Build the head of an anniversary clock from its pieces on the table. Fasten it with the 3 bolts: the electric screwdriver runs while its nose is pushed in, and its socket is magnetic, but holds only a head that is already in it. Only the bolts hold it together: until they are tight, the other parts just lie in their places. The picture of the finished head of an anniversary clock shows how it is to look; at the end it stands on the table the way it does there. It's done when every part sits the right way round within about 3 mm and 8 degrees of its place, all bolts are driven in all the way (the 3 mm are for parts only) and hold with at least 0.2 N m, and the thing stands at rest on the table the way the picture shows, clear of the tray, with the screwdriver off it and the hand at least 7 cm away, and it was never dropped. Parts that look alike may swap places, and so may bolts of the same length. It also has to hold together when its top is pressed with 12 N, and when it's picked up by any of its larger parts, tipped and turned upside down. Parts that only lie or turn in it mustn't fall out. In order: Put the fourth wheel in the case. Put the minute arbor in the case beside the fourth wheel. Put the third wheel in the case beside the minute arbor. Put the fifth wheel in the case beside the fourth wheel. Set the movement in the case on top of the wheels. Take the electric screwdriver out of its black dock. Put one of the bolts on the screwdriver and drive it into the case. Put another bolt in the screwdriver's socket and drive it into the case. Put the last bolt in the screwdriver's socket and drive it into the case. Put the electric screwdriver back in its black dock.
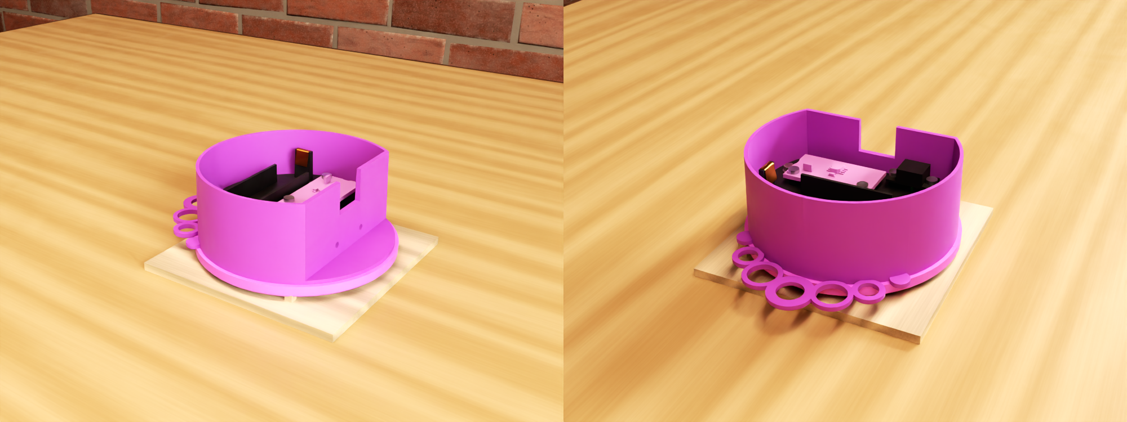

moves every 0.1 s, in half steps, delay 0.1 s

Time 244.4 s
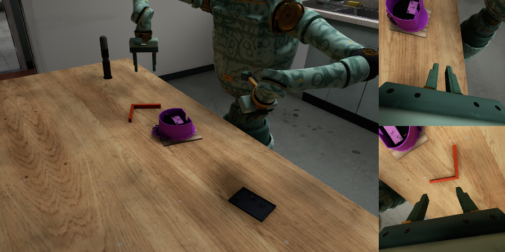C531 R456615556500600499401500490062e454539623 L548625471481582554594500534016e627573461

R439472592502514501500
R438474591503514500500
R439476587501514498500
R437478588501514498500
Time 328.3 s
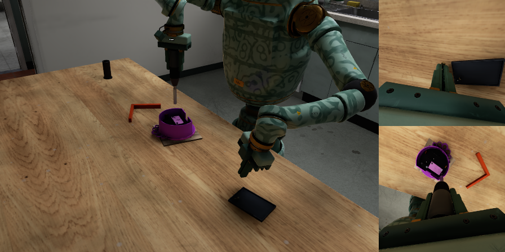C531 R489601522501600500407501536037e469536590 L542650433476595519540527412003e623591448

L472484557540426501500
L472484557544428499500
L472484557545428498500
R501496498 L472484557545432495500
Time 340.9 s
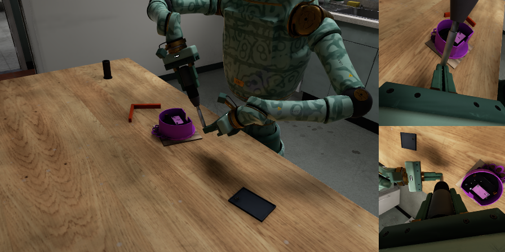C531 R504606489535590474414542529037e474555574 L517641479436561546559500581003e625598453

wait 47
L502500501500500500514
L502500501500500500508
R500496500
hold
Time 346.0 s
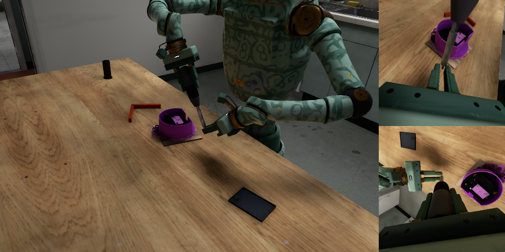C531 R504606489535590475414541530037e474555574 L518641479436561547559500581011e624598453

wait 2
L502498501
R500494503 L503496500
R499488504 L507494495
R495482506 L515490491
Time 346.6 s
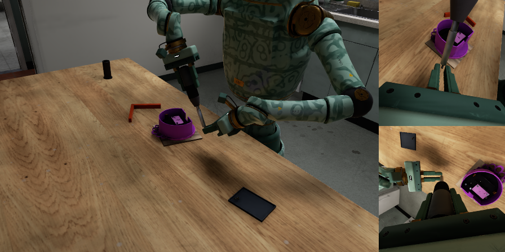C531 R504605489535590475414541530037e474555574 L518640478436561547558500581011e625598453

R491476508502500504500 L517488491502502501500
R490474513507500511500 L517488491506504505500
R490474515513500518500 L505488497511508512540
R488476518518500525500 L488488511518514519540
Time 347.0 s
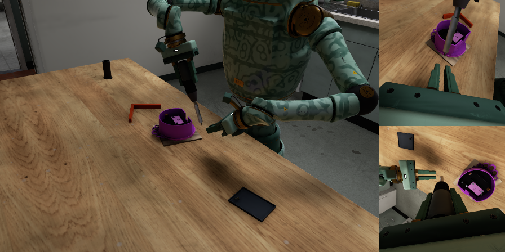C531 R502602491530593478412536531037e474551574 L521638476435558549560499580016e628596453

R488482521522502530500 L466490527526518526538
R491496521525502533500 L445492543532524531500
R492506517520500529500 L430494552535526533500
R494510511514500521500 L428496555534524535500
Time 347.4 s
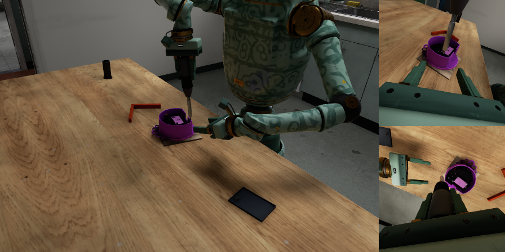C531 R500600495509599494407510536037e479541569 L512637483435534569572497569070e621606458

R497512510510500513500 L432496556531520532500
R499510507 L442500553526516526500e411544554
R502508501 L454504545518510517500e428534552
L467510538510506510500
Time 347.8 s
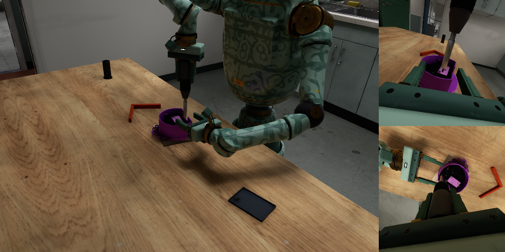C531 R499603496501600500407501536037e483539566 L498637495443503582582499557070e597619472

R502498501 L478510528
L488508518
L493504512
L498502506500500500500
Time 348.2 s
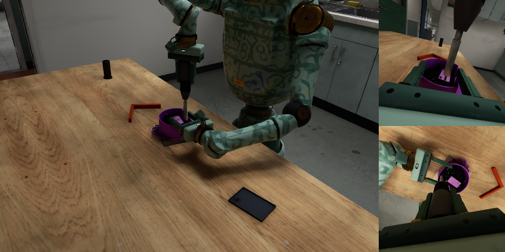C531 R499603496501600500407501536037e483539566 L494639499444500583583500556070e593621475

hold
hold
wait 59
R502500501 L503502500
R502508501 L502506497
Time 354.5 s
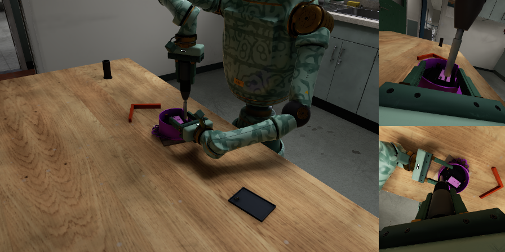C531 R499603496501600500407501536037e483539566 L494639500444500583583500556070e592621475

R502518501 L502508497
R502526501 L501506498
R502528501 L502504501
R502528501 L500502503
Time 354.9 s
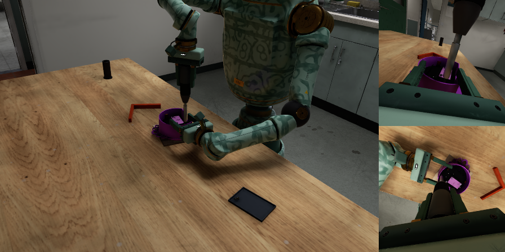C531 R499607496501600500407501536037e482541566 L495641499444500583583500556070e592621476

R500524503 L502502501
R500518503
R499510502
R500504500
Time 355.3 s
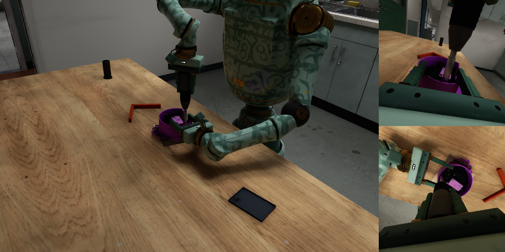C531 R499613497501600500407501536037e482545565 L495641499444500583583500556070e592621476

R502502501
R502504501
R500506500
R500506500500500500500
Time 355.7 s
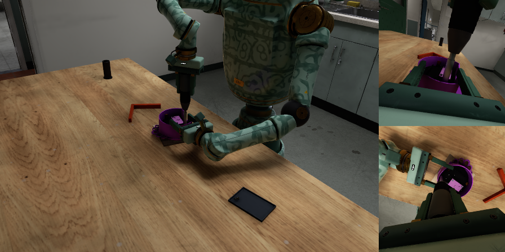C531 R499614497501600500407501536037e482545565 L495641499444500583583500556070e592621476

R502506501
hold
hold
R500496500
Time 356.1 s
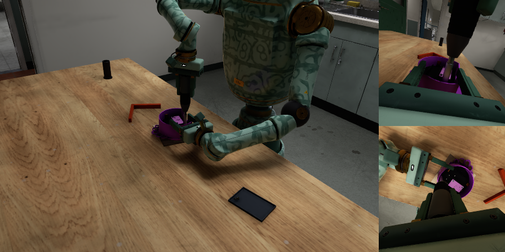C531 R499615497501600500407501536037e482546565 L495641499444500583583500556070e592621476

hold
hold
Re505484497
hold
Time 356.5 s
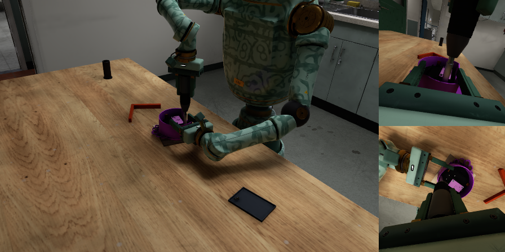C531 R499615496501600500407501536037e482546565 L495641499444500583583500556070e592621476

R499502502
R499506502
R499510502
hold
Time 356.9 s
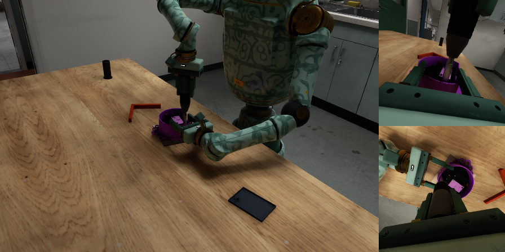C531 R499616497501600500407501536037e482545565 L495641499444500583583500556070e592621476

hold
hold
hold
R499506502
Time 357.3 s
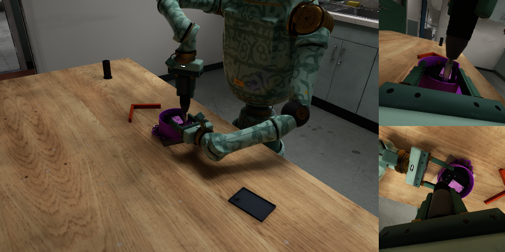C531 R499616496501600500407501536037e482545565 L495641499444500583583500556070e592621476

hold
R499506502
hold
R502506501
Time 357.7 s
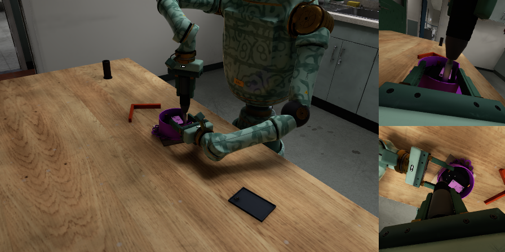C531 R499616497501600500407501536037e482545565 L495641499444500583583500556070e592621476

R502508501
hold
R499506502
hold
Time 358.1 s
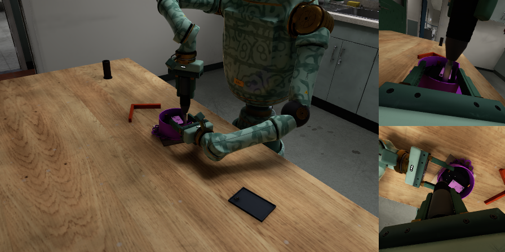C531 R499617496501600500407501536037e482545565 L495641499444500583583500556070e592621476

R499506502
hold
hold
R499508502
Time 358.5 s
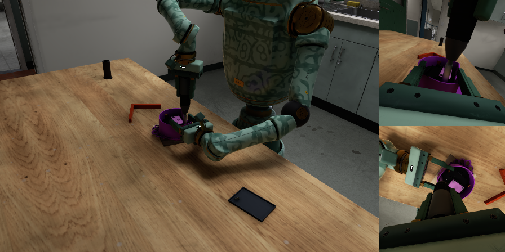C531 R499617497501600500407501536037e482545565 L495641499444500583583500556070e592621476

hold
hold
hold
hold
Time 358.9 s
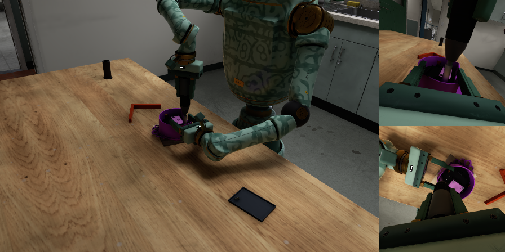C531 R499617497501600500407501536037e482546565 L495641499444500583583500556070e592621476

hold
R502508501
hold
hold
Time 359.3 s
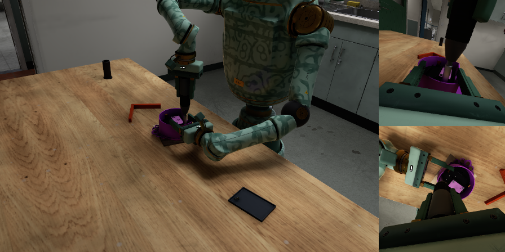C531 R499617497501600500407501536037e482546565 L495641499444500583583500556070e592621476

R499506502
hold
R499508502
hold
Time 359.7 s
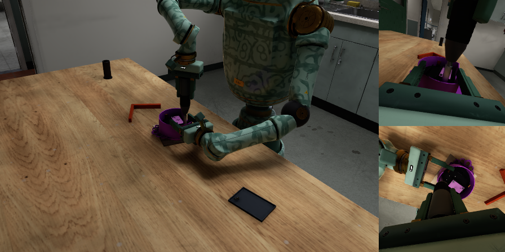C531 R499618497501600500407501536037e482546565 L495641499444500583583500556070e592621476

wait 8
Re505494497
hold
L500504503
L500506503
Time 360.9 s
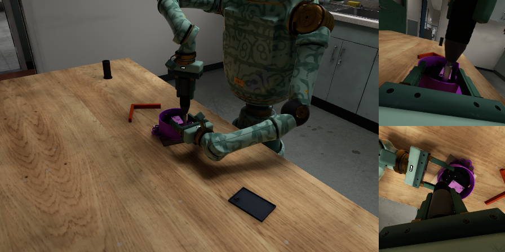C531 R499617497501600500407501536037e483544565 L495641499444500583583500556069e591620476

R499506502
R499502502
R499498502
R499494502
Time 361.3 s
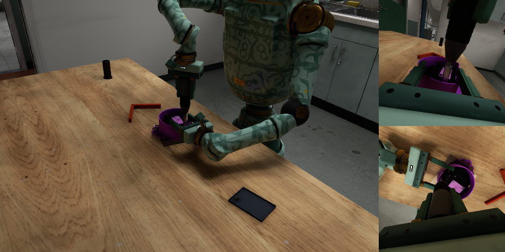C531 R499617497501600500407501536037e483544565 L495641499444499583583500556070e591620476

R499490502
R499484502
R500476500
R500468500
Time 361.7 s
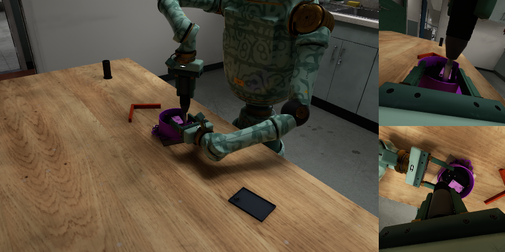C531 R499616497501600500407501536037e483543565 L495641499444499583583500556070e591621476

R500460500
R500452500
R500450500
R500456500
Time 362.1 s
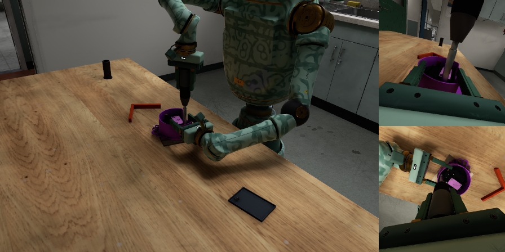C531 R499608497500600500407500536037e483539565 L495641499444499583583500556070e591620476

R500470500
R500480500
hold
hold
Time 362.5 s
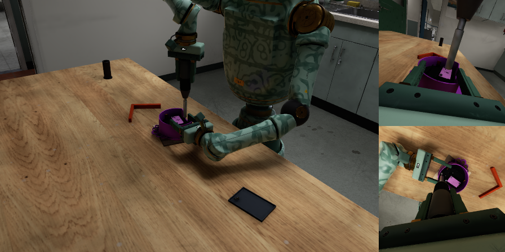C531 R499602496500600500407500536037e484535566 L495641499444499583583500556070e591620476

hold
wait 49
L502504501498500499500
L503500500
L509492492495500496500
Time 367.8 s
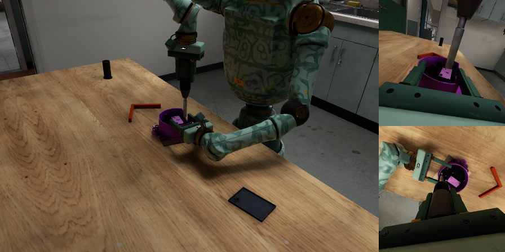C531 R499601496501600500407501536037e484535566 L495641499444500583583500556070e591620476

L516484480488500493460
L526480462478500493460
L534484448468502492460
L540492437456508498479
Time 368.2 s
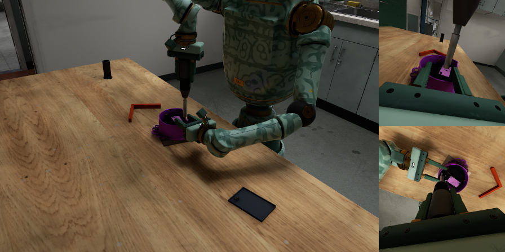C531 R499601496500600499407501536037e484535566 L499638493444512582583503556021e598616468

L542498428445512508500
L541510426439518518500
L539516426436524523500
L536520426434530524500
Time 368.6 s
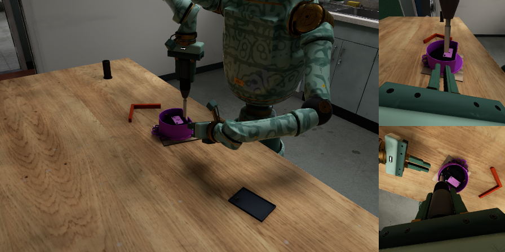C531 R499601496501600500407501536037e484535566 L507639478449540576586530541010e603608459

L534518425436534523500
L536520426438538520500
L536520426438542517500
L536520423439546515500
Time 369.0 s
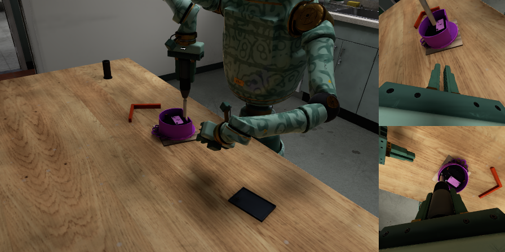C531 R499602496501600500407501536037e484535566 L514643462459565563584554499010e604603455

L537518425442548512500
L537516425444552509500
L537516425445556508500
L537516425449558503500e489494491
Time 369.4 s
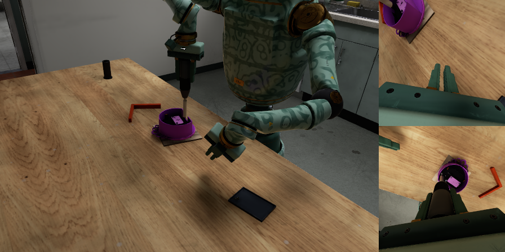C531 R499602496501600500407501536037e484535566 L521646447470583547571552453010e603600452

L537516425452558500500
L537516422453562495500
L538512423456564491500
L536510429460560489500
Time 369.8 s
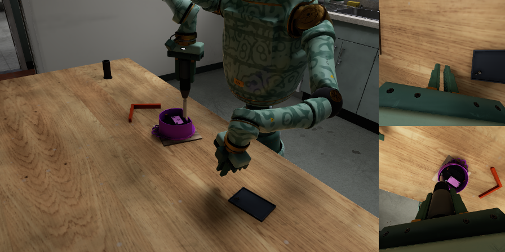C531 R499602496501600500407501536037e484535566 L528650431484596525541529413010e601598451

L531510438466552488500
L524508450475540490500
L516506467483528492500
L508502483491516495500
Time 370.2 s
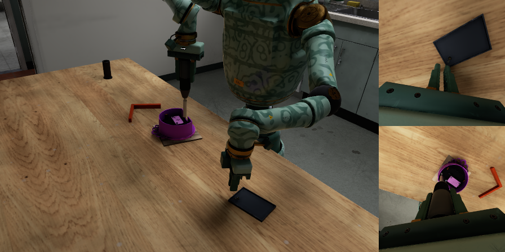C531 R499602496501600500407501536037e484535566 L534652417498600505506505400010e599596450

hold
L500498500497500500500
hold
L502500501
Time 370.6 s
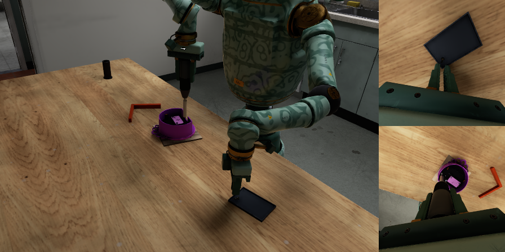C531 R499602496501600500407501536037e484535566 L535652415500600500498500400010e599596450

hold
hold
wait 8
L502498501500500500504
L506512502500504500500
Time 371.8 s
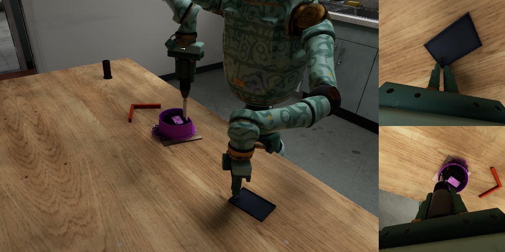C531 R499602496501600500407501536037e484535566 L535653415500600500499500400010e599596450

L512530502500510500500
L512534502500510500500
L506524502500504500494
R500496503 L502512501
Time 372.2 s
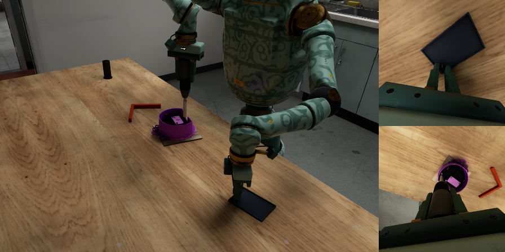C531 R499602496501600500407501536037e484535566 L537658415500600500493500400014e600598451

hold
hold
hold
hold
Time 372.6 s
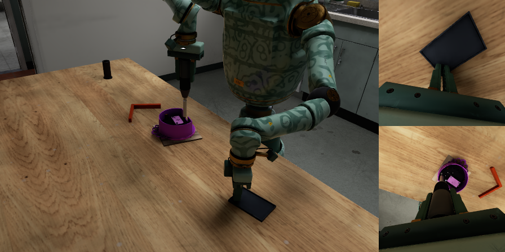C531 R499601497501600500407501536037e484535566 L537658415500600500494500400006e600598451

L500500500
hold
hold
hold
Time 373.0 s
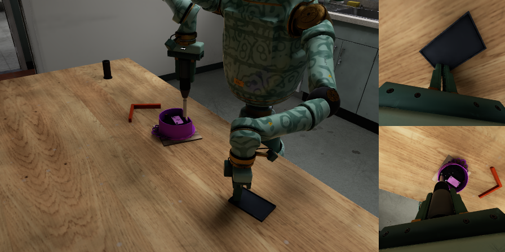C531 R499602497501600500407501536037e484535566 L537658415500600500494500400006e600598451

L502500501
hold
hold
hold
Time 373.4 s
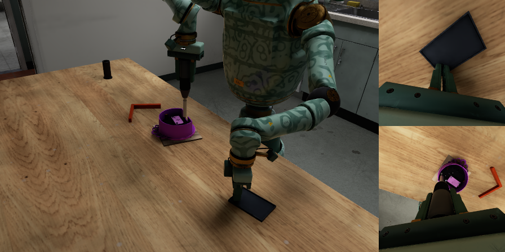C531 R499602497501600500407501536037e484535566 L537658415500600500494500400005e600598451

hold
hold
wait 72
L502500501500500500509
hold
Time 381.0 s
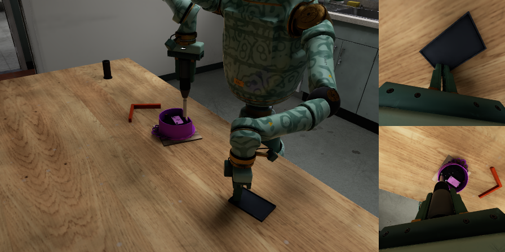C531 R499602497501600500407501536037e484535566 L537658415500600500494500400005e600598451

hold
hold
L499498502
hold
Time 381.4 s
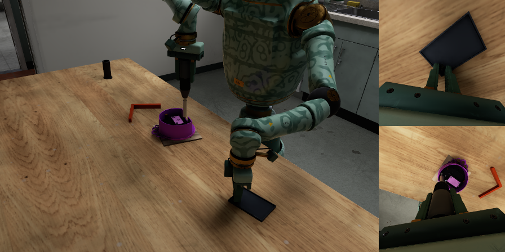C531 R499602497501600500407501536037e484535566 L537659415500600500494500400014e600598451

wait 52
L503500500
L504504501
hold
L502500501500500500494
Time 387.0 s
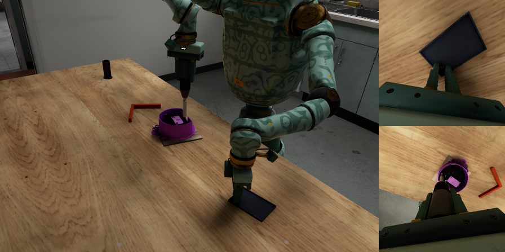C531 R499602497501600500407501536037e484535566 L537659415500600500494500400014e600598451

hold
hold
L502498501499500502497
hold
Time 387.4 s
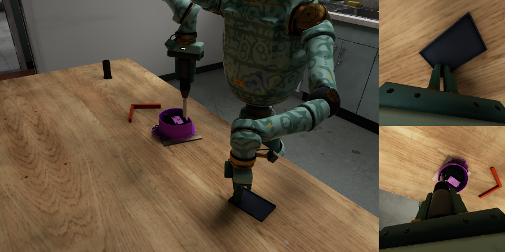C531 R499602497501600500407501536037e484535566 L537659415500600500494500400009e600598451

hold
hold
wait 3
L506498499
L510498497
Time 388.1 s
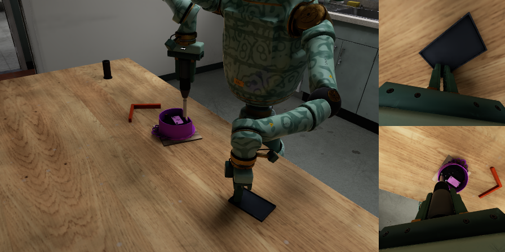C531 R499602497501600500407501536037e484535566 L537659415499600500494500400008e601598451

L512498497
L512498497
L512498497
L511500499
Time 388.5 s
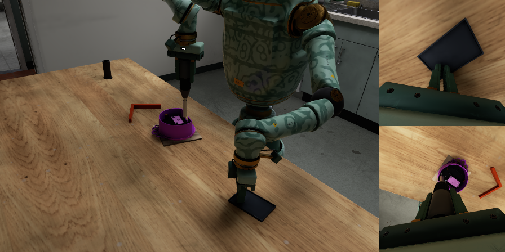C531 R499602497501600500407501536037e484535566 L540659414499600500494500400008e603598451

L508500499
hold
L502498501500500500505
hold
